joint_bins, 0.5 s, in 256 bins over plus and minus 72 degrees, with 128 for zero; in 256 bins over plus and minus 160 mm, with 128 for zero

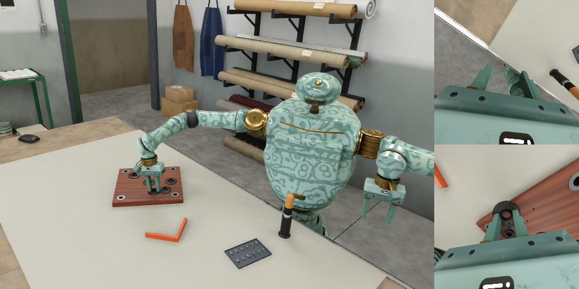R joints 56 86 -50 81 127 -101 13, 429 -583 81, 0 13 -99, 21 -97 -13, 27. L joints 110 62 -79 120 148 -129 106, 439 281 233, 0 0 -100, 0 -100 0, 60. Torso joints 227. Base. Camera 1447 140 863, -84 -36 -42, -41 91 4

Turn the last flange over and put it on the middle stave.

124 131 127 123 116 137 120 0 128 128 128 128 128 128 128 140 128 128 128 128
